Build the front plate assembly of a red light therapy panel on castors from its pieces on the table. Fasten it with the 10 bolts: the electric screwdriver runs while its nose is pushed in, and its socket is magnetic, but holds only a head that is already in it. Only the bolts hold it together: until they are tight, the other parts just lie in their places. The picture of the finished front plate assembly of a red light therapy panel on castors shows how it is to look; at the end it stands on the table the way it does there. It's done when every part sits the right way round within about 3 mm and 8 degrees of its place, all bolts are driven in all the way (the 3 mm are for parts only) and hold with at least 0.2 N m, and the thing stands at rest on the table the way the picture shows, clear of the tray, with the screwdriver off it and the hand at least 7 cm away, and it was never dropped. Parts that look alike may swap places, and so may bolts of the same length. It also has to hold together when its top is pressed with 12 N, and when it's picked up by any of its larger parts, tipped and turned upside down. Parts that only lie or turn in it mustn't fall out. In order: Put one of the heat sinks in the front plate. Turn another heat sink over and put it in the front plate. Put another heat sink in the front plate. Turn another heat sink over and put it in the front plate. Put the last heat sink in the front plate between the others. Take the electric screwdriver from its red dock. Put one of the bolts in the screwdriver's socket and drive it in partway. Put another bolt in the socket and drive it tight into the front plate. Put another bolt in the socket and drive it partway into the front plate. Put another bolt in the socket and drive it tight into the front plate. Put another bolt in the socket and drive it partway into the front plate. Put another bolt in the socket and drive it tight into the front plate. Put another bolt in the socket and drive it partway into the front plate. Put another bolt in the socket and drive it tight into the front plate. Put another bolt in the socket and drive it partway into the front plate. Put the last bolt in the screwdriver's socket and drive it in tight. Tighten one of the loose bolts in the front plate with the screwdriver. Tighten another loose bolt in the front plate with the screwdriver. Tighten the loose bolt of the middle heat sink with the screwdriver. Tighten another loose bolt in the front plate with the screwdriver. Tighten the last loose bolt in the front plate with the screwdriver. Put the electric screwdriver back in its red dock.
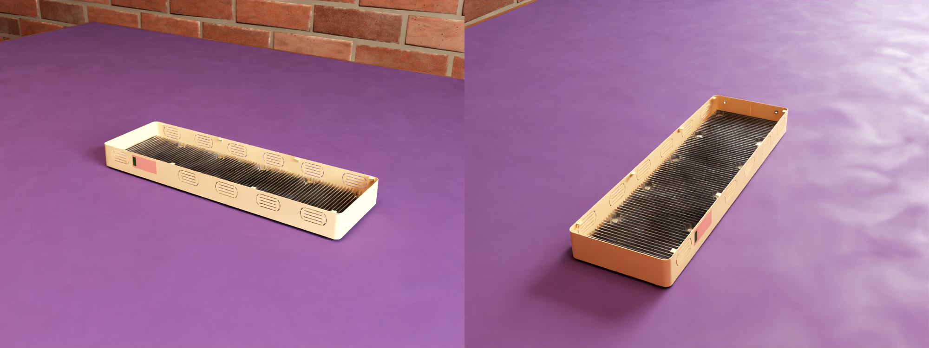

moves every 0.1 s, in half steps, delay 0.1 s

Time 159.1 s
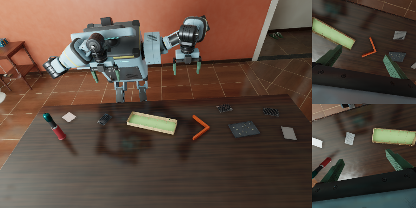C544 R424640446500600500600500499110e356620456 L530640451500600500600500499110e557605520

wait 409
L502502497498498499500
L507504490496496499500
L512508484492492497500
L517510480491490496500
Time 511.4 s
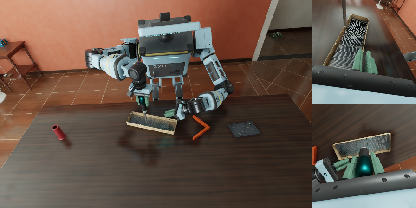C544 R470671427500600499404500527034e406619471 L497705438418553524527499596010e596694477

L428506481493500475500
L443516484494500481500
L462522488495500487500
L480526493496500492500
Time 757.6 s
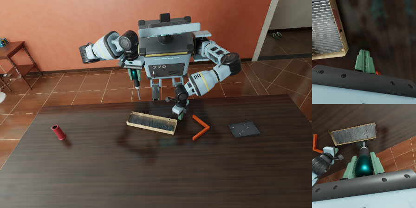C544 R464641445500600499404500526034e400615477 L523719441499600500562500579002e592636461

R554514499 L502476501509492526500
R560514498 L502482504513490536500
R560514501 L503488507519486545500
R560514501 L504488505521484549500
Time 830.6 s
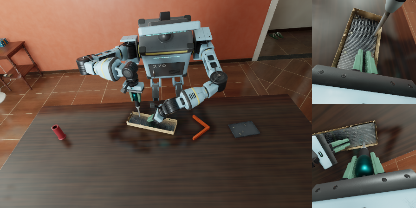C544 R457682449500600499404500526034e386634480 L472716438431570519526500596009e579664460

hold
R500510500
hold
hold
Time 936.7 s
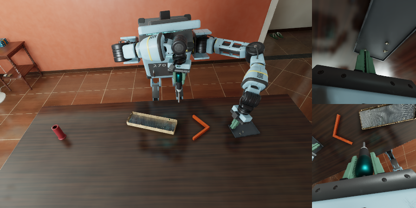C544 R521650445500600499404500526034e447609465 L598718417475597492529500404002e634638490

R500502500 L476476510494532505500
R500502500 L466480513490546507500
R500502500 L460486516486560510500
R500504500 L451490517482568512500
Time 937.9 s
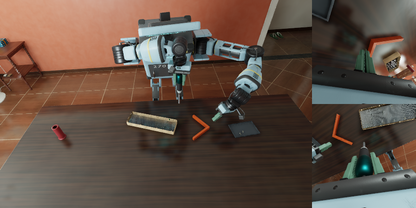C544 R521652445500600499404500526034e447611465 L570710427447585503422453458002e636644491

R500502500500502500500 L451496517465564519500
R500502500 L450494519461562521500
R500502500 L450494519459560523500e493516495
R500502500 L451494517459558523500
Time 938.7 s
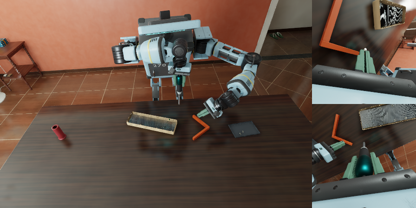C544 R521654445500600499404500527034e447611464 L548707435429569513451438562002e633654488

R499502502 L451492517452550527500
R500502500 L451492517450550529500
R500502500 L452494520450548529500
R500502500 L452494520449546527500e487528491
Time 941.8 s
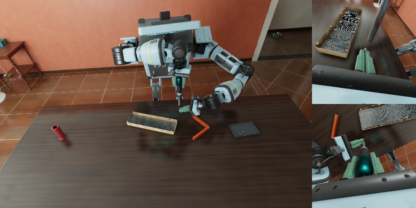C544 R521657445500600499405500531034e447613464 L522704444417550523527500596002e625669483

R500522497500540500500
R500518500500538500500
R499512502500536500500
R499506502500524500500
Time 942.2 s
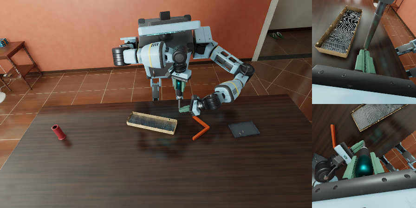C544 R521662444500600499417500557034e447614463 L522704444417550523527500596002e625669483

R500502500
R500502500500488500500
R500502500500472500500
R500500500500452500500
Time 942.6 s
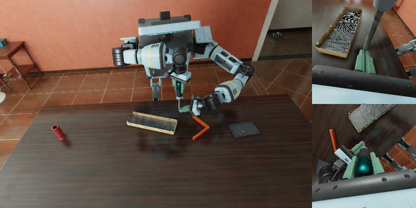C544 R521664444500600499422500562034e446614463 L522704444417550523527500596002e625669483

R500500500500436500500 L500498500
R500500500500428500500
R500500500500428500500
R502500501500428500500
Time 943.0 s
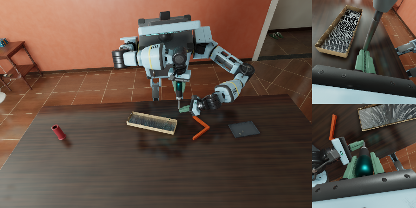C544 R521664444500600499403500522034e446617462 L522704444417550523527500596002e625669483

R502500501500428500500
R502500501500426500500
R502502501500428500500
R500500500500442500500
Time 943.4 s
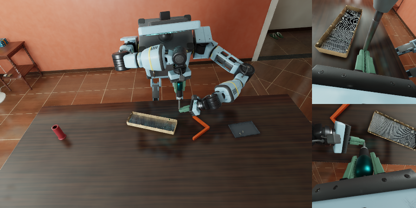C544 R521664444501600499405500467034e446620461 L522704444417550523527500596002e625669483

R500500500500464500500e498500499
R500500500500506500500
R500502500500548500500
R500504500500570500500
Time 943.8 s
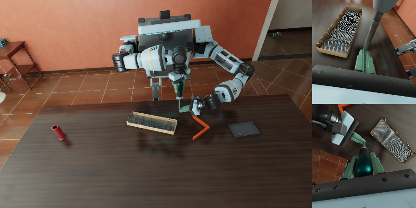C544 R521663444501600499416500446034e446620461 L522704444417550523527500596002e625668483

R500500500500572500500
R500500500500572500500
R499500502500572500500
R499500502500574500500
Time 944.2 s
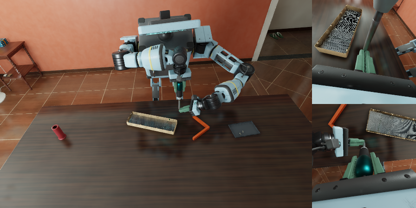C544 R521664444500600499400500497034e446618461 L522704444417550523527500596002e625668483

R500500500500574500500e500482507
R498500499500564500500
R500500500500552500500
R500498500499528502500
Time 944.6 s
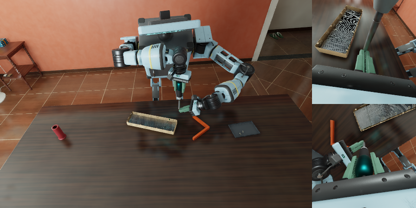C544 R521664444500600500412500548034e446615463 L522704444417550523527500596001e625668483

R500498500499504502500
R500498500500494500500
hold
hold
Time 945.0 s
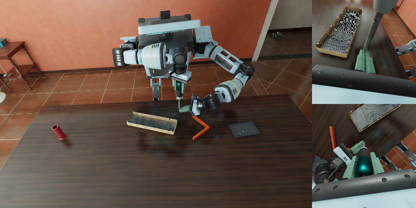C544 R521664444499600499418500557034e447614463 L522704444417550523527500596001e625668483

hold
hold
hold
hold
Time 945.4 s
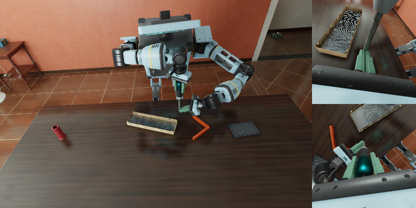C544 R521664444500600500418500557034e446614463 L522704444417550523527500596002e625668483

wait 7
R499494502499498502500
R499492502499494502500
R500488500500486500500
R500486500501478498500
R500488500500470500500
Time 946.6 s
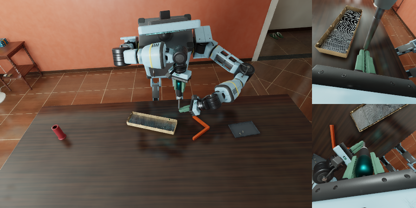C544 R521662444499600499415500552034e447614463 L522704444417550523527500596002e625668483

R500488500500466500500
R502490501500470500500
R499494502500480500500
R499496502500490500500
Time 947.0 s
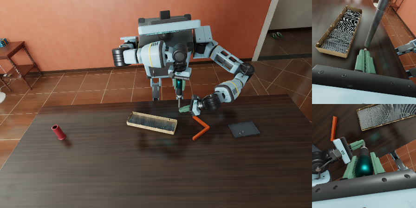C544 R521660444500600499405500531034e447614463 L522704444417550523527500596002e625668483

hold
hold
hold
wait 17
R500502500500516500500
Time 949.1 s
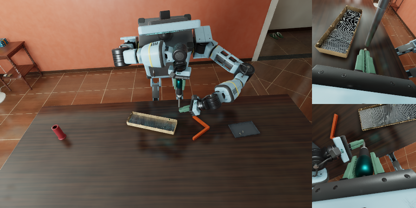C544 R521660444500600499404500527034e447614463 L522704444417550523527500596002e625668483

R501510498500548500500
R503514500500562500500
R502512501500550500500
R500508500500532500500
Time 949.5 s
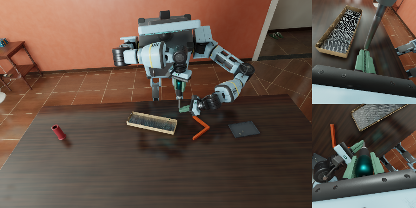C544 R521662444499600499418500557034e447614463 L522704444417550523527500596002e625668483

R498504499
R500502500500494500500
R502502501500478500500
R502500501500458500500
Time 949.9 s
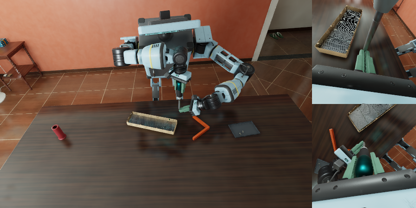C544 R521664444499600499421500561034e447614463 L522704444417550523527500596002e625668483

R500498500500440500500
R500500500500430500500
R500500500500428500500
R500498500500428500500
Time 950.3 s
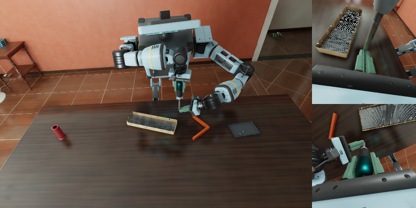C544 R521664444499600499402500519034e447617462 L522704444417550523527500596002e625668483

R500498500500428497500
R500498500500428497500
R500500500500428500500
R502500501500438500500
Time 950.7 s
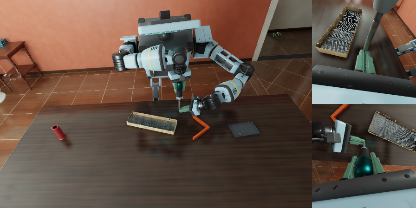C544 R521664444501600499406500465034e446620461 L522704444417550523527500596002e625668483

R500500500500456500500
R500498500500492500500
R500498500500536500500e499488504
R500500500498564499500
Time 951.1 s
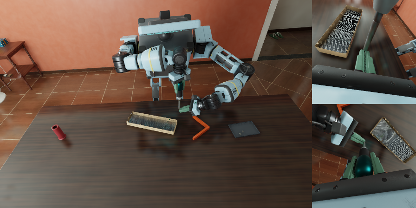C544 R521664444501600499415500447034e446621460 L522704444417550523527500596002e625668483

R500500500498574499500
R500498500500574500500
R502500501500572500500
R502500501500572500500
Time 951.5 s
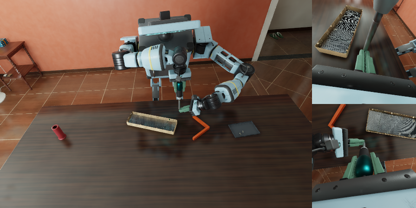C544 R521664444500600499400500500034e446618461 L522704444417550523527500596002e625668483

R500498500500572500500
R500496500500568500500
R500496500500558500500
R500496500500538500500
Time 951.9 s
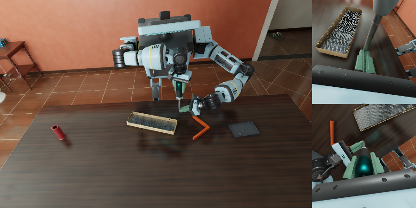C544 R521664444499600499413500550034e447616462 L522704444417550523527500596002e625668483

R500496500500510500500
R500494500500494500500
hold
hold
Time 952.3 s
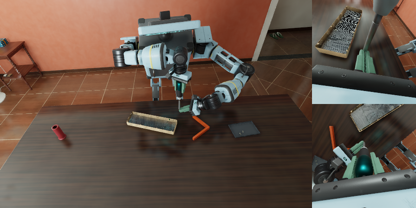C544 R521664444499600499418500557034e447615463 L522704444416550523527500596002e625668483

hold
hold
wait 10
R500496500
R500494500500496500500
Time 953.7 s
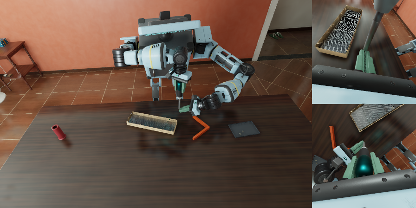C544 R521664444499600499417500556034e447615463 L522704444417550523527500596002e625668483

R502490501500488500500
R502488501500480500500
R500486500498472499500
R499486502498466499500
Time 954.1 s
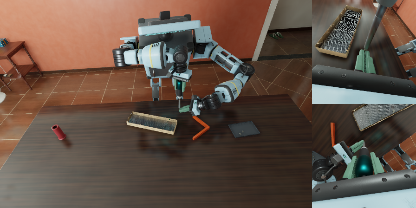C544 R522662444499600499412500547034e447615463 L522704444417550523527500596002e625668483

R499490502500468500500
R500492500502476501500
R500494500500488500500 L500502500
hold
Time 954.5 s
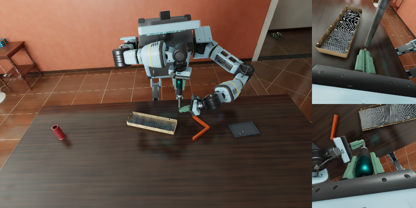C544 R521660444500600499404500527034e447615463 L522704444417550523527500596002e625668483

R500498500 L499500502
hold
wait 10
R500498500500498500500
hold
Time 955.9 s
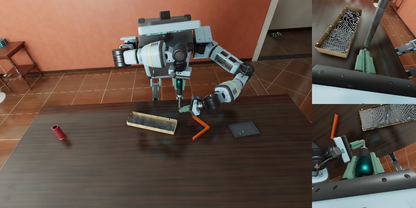C544 R521660444500600499404500527034e447615463 L522704444417550523527500596002e625668483

hold
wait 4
R500500500500504500500
R499506502500530500500e498492503
R499514502500558500500
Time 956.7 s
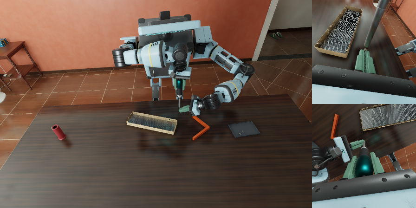C544 R521660444500600499404500527034e447615463 L522704444417550523527500596002e625668483

R499516502500560500500
R500512500500544500500
R498506499500524500500
R500502500501506498500 L500498500
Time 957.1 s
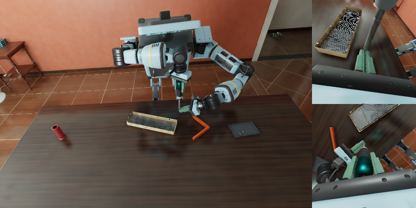C544 R521663444499600499422500562034e447614463 L522704444417550523527500596002e625668483

R499502502500486500500
R500502503500470500500
R502500501500450500500 L500500500
R500500500500436500500
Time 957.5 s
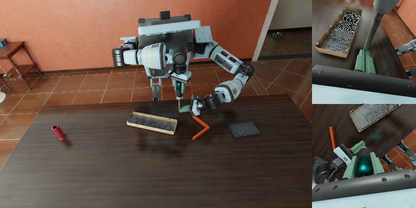C544 R521664445500600499417500556034e446615463 L522704444417550523527500596002e625668483

R500498500500428500500
R500498500501428498500
R500498500501428498500
R500498500500426500500
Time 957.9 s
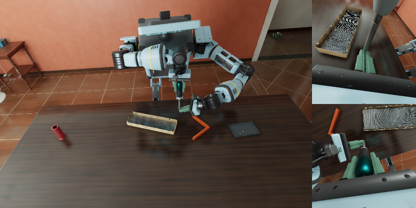C544 R521664444500600499400500507034e446618462 L522704444417550523527500596002e625668483

R500498500500428500500
R500498500500430500500
R500498500500444500500
R500500500500466500500
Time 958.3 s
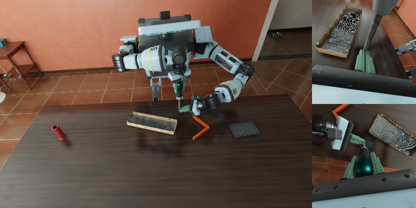C544 R521664444501600499411500454034e446621461 L522704444417550523527500596001e625668483

R500500500500510500500
R500500500500552500500e501484506
R502498501500570500500
R502498501500572500500
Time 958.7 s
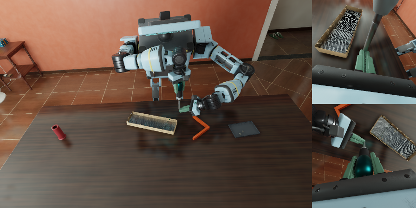C544 R521665444501600499409500458034e446620461 L522704444417550523527500596001e625669483

R502498501500572500500
R500500500500572500500
R500498503500572500500
R500498503500572500500
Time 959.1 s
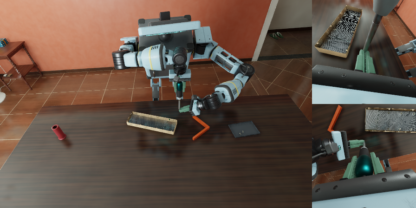C544 R521664444500600499401500512034e446617462 L522704444417550523527500596002e625669483

R502498501500564500500
R500498500501552498500
R500498500501526498500
R500496500501502498500
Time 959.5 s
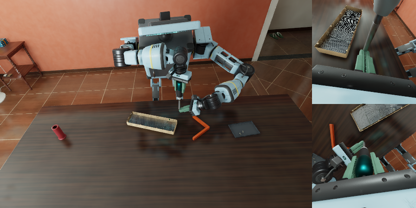C544 R521664445499600499417500556034e447615463 L522704444417550523527500596002e625669483

R500496500
R500496500501496498500
hold
hold
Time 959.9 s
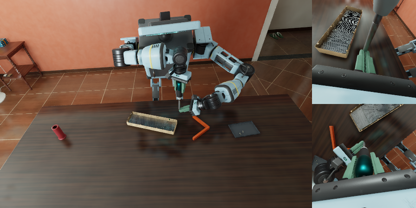C544 R521664444500600499418500557034e446615463 L522704444417550523527500596002e625669483

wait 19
L500502500500500500514
L500502500500500500508
hold
hold
